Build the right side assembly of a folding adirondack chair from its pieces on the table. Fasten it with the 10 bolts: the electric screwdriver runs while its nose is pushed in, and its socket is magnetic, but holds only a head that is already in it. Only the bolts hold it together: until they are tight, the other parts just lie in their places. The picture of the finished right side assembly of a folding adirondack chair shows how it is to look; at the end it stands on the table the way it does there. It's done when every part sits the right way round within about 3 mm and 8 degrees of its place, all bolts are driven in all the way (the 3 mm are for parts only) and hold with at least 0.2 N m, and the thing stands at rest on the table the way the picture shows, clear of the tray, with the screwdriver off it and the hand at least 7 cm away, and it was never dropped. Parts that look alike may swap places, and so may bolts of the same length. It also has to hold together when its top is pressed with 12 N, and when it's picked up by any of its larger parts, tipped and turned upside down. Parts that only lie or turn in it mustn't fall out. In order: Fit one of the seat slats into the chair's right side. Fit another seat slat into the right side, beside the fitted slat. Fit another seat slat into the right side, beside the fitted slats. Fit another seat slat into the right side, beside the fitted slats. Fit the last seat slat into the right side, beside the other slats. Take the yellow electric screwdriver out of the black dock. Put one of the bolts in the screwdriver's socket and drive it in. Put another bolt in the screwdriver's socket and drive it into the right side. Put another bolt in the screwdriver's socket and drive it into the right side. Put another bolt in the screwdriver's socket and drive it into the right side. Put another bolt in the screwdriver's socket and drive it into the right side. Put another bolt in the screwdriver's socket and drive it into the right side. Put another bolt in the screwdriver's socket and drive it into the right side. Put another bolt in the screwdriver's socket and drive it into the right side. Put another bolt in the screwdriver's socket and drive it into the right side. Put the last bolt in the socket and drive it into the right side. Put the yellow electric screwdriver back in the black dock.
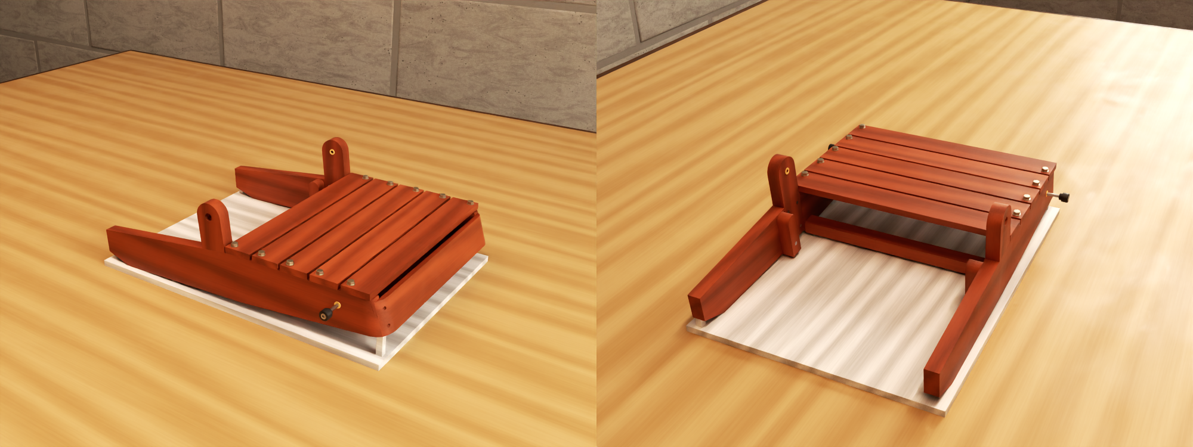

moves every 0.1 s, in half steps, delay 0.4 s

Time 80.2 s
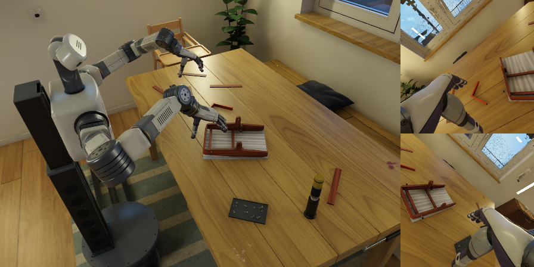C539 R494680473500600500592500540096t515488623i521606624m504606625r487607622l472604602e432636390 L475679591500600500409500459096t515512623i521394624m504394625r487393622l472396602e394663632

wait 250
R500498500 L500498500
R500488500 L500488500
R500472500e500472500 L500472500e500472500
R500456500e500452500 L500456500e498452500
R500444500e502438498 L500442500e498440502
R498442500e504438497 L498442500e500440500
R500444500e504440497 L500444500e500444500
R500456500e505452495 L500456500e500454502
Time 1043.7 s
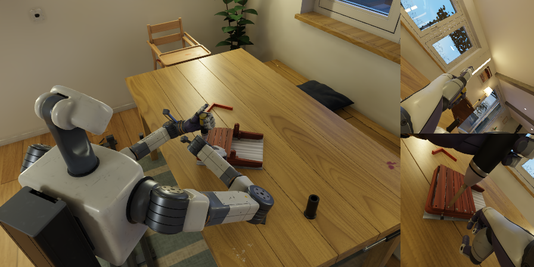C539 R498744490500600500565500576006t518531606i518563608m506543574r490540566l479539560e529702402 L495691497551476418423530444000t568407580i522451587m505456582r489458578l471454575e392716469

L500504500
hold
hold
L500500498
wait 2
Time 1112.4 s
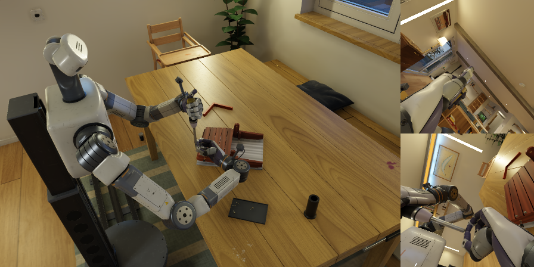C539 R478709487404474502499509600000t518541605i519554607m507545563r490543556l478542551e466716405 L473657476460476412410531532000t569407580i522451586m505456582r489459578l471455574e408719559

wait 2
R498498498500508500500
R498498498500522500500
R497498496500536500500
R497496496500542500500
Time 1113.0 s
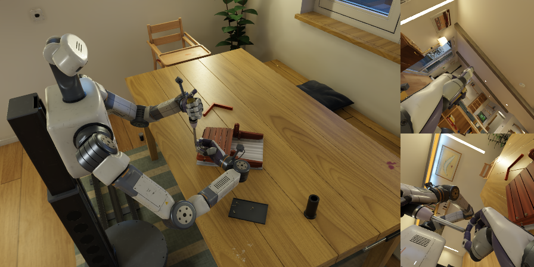C539 R478709486403474501499507600000t518541605i519554607m507545563r490543556l478542551e465716405 L473657476460476412410531532000t569407580i522451586m505456582r489459578l471455574e408720559

R497496496500534500500
hold
hold
hold
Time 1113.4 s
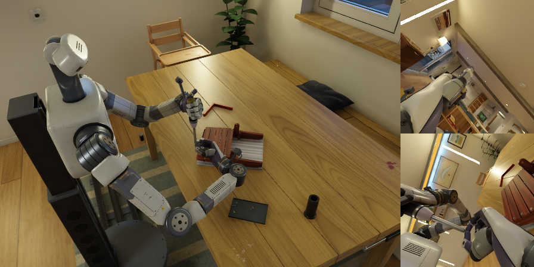C539 R478709487405474517516507598000t518541605i519554607m507545563r490543556l478542551e462718400 L473657476460476411410531532000t569407580i522451586m505456582r489459578l471455574e408719559

hold
R498498498
R498498498500502500500
R498498498500514500500
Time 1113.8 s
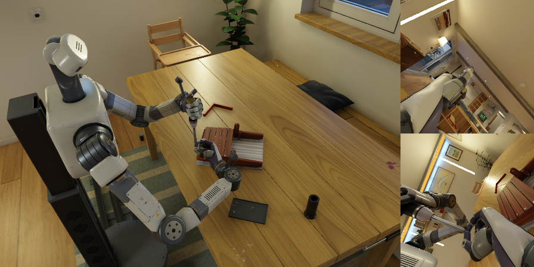C539 R478709487407474527526508596000t518541605i519554607m507545563r490543556l478542551e457719393 L473657476460476411410531532000t569407580i522451586m505456582r489459578l471455574e408719559

R498498498500528500500
R495498497500538500500e455504449
R493498497500540500500
R496498499500528500500
R498500498500514498500
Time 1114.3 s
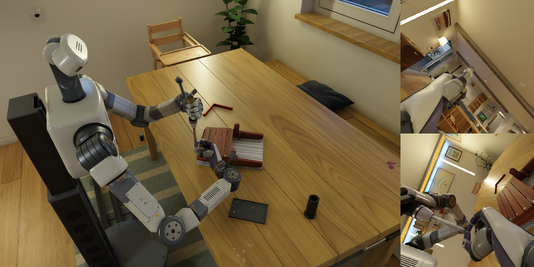C539 R478709487408474530529508595000t518541605i519554607m507545563r490543556l478542551e456720392 L473657476460476411410531532000t569407580i522451586m505456582r489459578l471455574e408719559

R500500500
hold
hold
hold
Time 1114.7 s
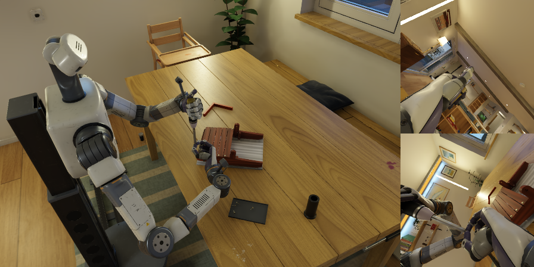C539 R477709488418473551551508586000t518541605i519554607m507545563r490543556l478542551e447721383 L473657476460476411410531532000t569407580i522451586m505456582r489459578l471455574e408719559

R500500500502500500500
R503498504507500493500
R505498505513500484500
R505498505517500481500
R503498504513502484500
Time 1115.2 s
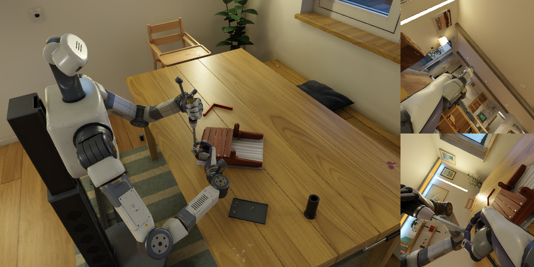C539 R477709488419474552552507585000t518541605i519554607m507545563r490543556l478542551e447721383 L473657476461475411410530531000t569407580i522451586m505456582r489459578l471455574e408719559

hold
R500500500503500495500
hold
R500502500500500500500
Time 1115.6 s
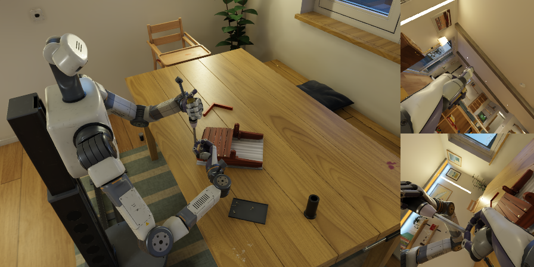C539 R478709488417477550552496585000t518541605i519554607m507545563r490543556l478542551e447723387 L473657476461476411410531532000t569407580i522451586m505456582r489459578l471455574e408719559

hold
hold
hold
hold
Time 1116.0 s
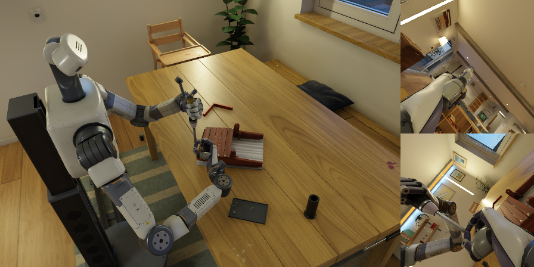C539 R478709489416479550552491585000t518541605i519554607m507545563r490543556l478542551e447724388 L473657476460476411410531532000t569407580i522451586m505456582r489459578l471455574e408719559

hold
hold
hold
hold
R500502500
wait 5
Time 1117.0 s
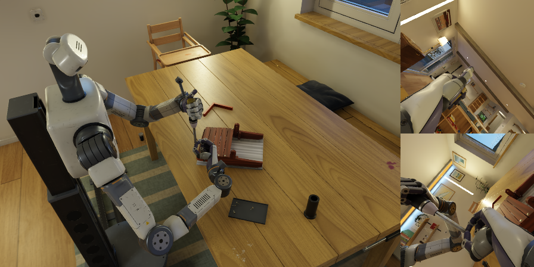C539 R478709489416479550552492585000t518541606i519554607m507545563r490543556l478542551e446723388 L473657476461476411410531532000t569407580i522451586m505456582r489459578l471455574e408719559

hold
R500500500
R500498500
hold
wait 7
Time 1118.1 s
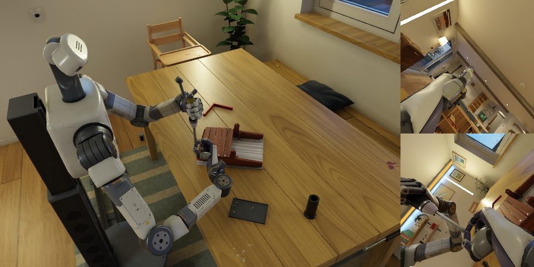C539 R478709489416479550552492585000t518541606i519554607m507545563r490543556l478542551e446723388 L473657476460476411410531532000t569407580i522451586m505456582r489459578l471455574e408719559

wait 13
Rt501507496i502492495
Rt500501499i500499499
Rt500498500i499502500
Rt500496500i497504500
Rt500492500i499508500m500499502r500499501l500499501
Rt499492501i498507500m500499505r500500503
Rm500498507r500498506l501498505
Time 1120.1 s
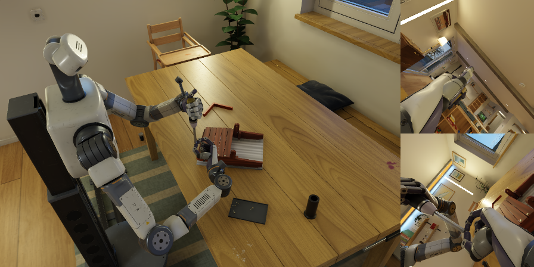C539 R478709489416479550552492585000t518541606i521554607m507545563r490543556l478542551e446724388 L473657476460476411410531532000t569407580i522451586m505456582r489459578l471455574e408719559

Ri499502501m500499507r500499503l500499503
Rm499500506r500497504l501499505
Rr500498504l500499504
R502502498l501499504
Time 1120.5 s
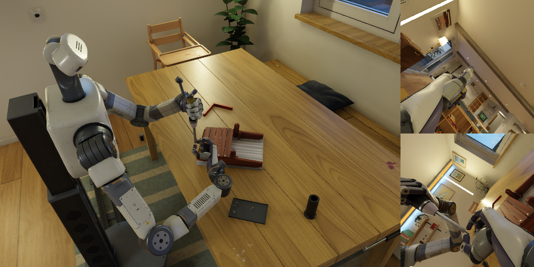C539 R478709489416479550552492585004t518533606i519561607m507544566r490543558l478541552e446723388 L473657476461476411410531532000t569407580i522451586m505456582r489459578l471455574e408719559

R504502497m500500501l500500502
R509504494r500501501
R517508491m500500501r500501501
R524512488498500498500
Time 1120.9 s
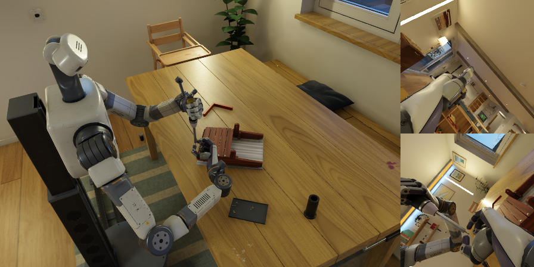C539 R478709489416479550552492585006t517532606i518563608m506544573r490539564l479539558e446723388 L473657476460476411410531532000t569407580i522451586m505456582r489459578l471455574e408719559

R531514491495502497500r500500501
R532514497490504491500 L500500502
R528514507486506488500 L506502509502498500500
R525514516479508483500 L512506522502496500500
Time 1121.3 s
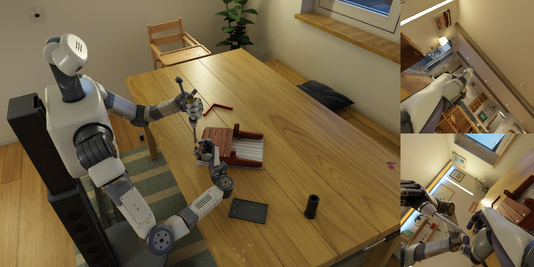C539 R481710487416479550552492585006t517532607i518563608m506543574r490540565l478539559e447723388 L473657476460476411410531532000t569407580i522451586m505456582r489459578l471455574e408719559

R523514527472510480500 L523512539500492500500
R520514533470510477500 L531518554500490498500
R520514537470512477500e537468490 L540524570502488498500
R520514535470512477500 L546528579502486498500
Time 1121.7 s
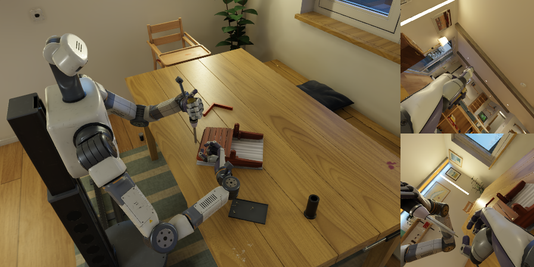C539 R487713487416488554555495584006t517531607i518563608m506543574r490540566l478539559e450721389 L474658477461476411410530531000t569407580i522451586m505456582r489459578l471455574e408719560

R522514535467512475500 L553532586500484500500
R520514535469512475500 L555532586500484500500
R520514535469514475500 L555532588502484500500
R518516535470514477500 L553530586502482498500e502490514
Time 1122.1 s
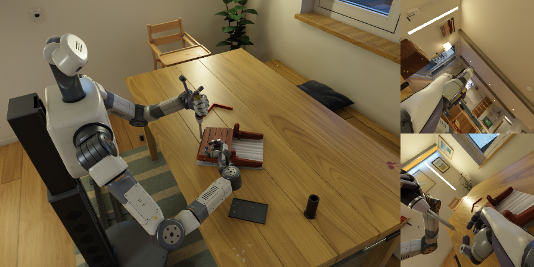C539 R491717494421512560560502580006t517532607i518563608m506543574r490540566l479539559e457716388 L481662489468476408408531525000t569407580i522451586m505456582r489459578l471455574e406720561

R516514536470512477500 L551530587502482498500
R517514538470512477500 L552530589500484500500
R517512540469512475500 L553528588500484500500
R519514539469512475500 L553528586500484500500
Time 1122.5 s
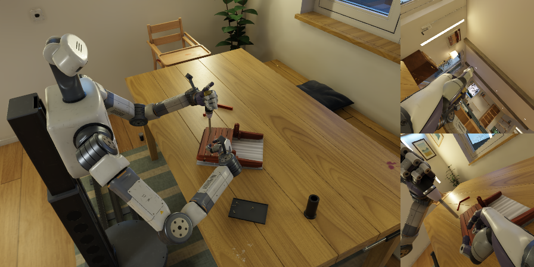C539 R496721501430538561568508573006t517532607i518563608m506543574r490540566l479539559e464710388 L492668506478476405406531514000t569407580i522451586m505456582r489459578l471455574e405720563

R519514539468512477500 L553530584502484498500
R519516539468512477500 L550532581502484500500
R519516539469512475500 L540532570502486500500m500500495
R519518537469512475500 L530532556502488500500e517480507
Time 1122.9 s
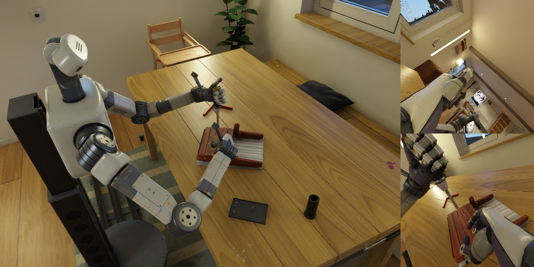C539 R500725509442560556575511565006t517532607i518563608m506543574r490540566l479539559e471704391 L503675524489476404405531503000t569407580i522451586m505456582r489459578l471455574e407717564

R519518537469512475500 L520530535
R517518540470512477500 L512530520502496500500
R517518540470512477500 L505526507
R517516540469512475500 L500522502
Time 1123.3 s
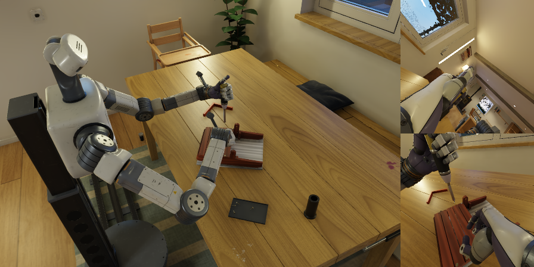C539 R504729516458579545582512557006t517532607i518563608m506543574r490540566l479539559e477700401 L513681539499476403405532494000t569407580i522451586m505456581r489459578l471455574e412713565

R517516540467512475500e514480581 L500514500
R517518540470512477500 L500508500
R517520540470512477500
R514522536472510478500
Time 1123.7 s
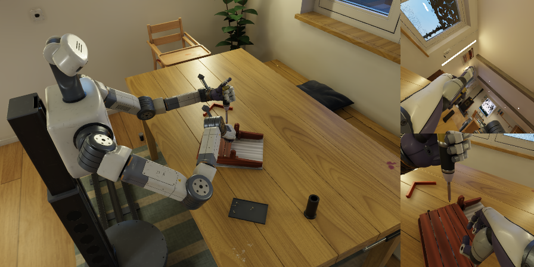C539 R508733524474592530588509548006t517532607i518563608m506543574r490540566l479539559e481698414 L515687543501476403406532491000t569407580i522451586m505457581r489459578l471455574e414711565

R513522530477508482500 L498500498
R512524520484506487500
R506526511490504491500
R503522506
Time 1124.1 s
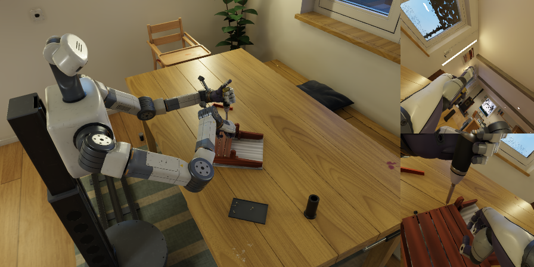C539 R513738531491599511592504539006t517532607i518563608m506543574r490540566l479539559e483695431 L515689543501476403406532491000t569407580i522451586m505457581r489459578l471455574e414711564

R501514504
R500506502
hold
hold
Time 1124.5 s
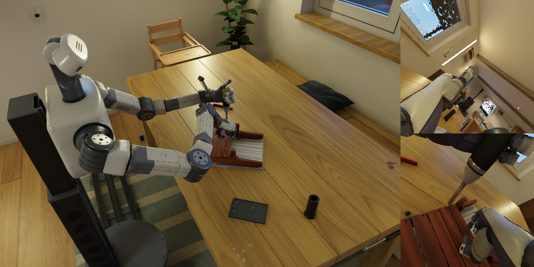C539 R515742534500600500594500535006t517532607i518563608m506543574r490540566l479539559e481694441 L515689543501476403406532491000t569407580i522451586m505457581r489459578l471455574e414711564

hold
hold
hold
hold
hold
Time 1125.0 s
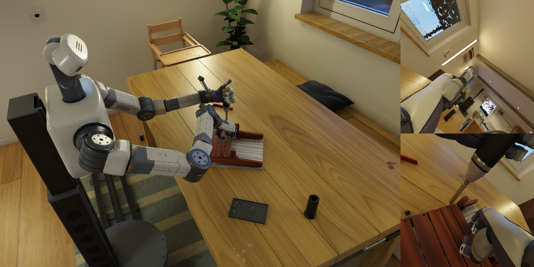C539 R515744535500600500594500535006t517532607i518563608m506543574r490540566l479539559e481695442 L515689543501476403406532491000t569407580i522451586m505457581r489459578l471455574e414711564

hold
hold
hold
hold
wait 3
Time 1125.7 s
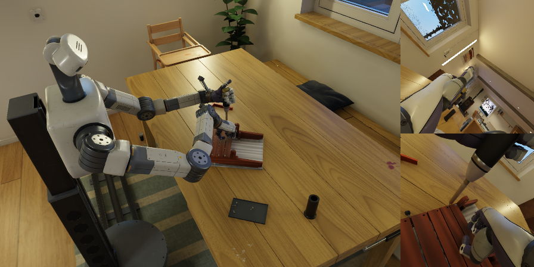C539 R515744535500600500594500535006t517532607i518563608m506543574r490540566l479539559e481695442 L515689543501476403406532491000t569407580i522451586m505457581r489459578l471455574e414711564

hold
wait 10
L498502498
L498506498
L498508498
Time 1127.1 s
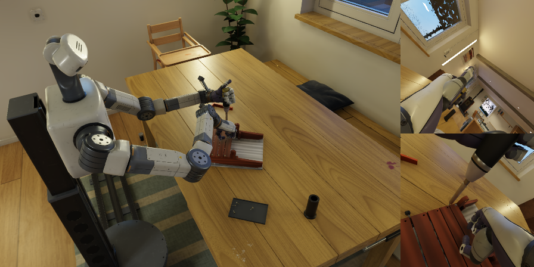C539 R515744535500600500594500535006t517532607i518563608m506543574r490540566l479539559e481695442 L515689543501476403406532491000t569407580i522451586m505457581r489459578l471455574e414711564

L498506498
L498504498
L500502498
L500500498
hold
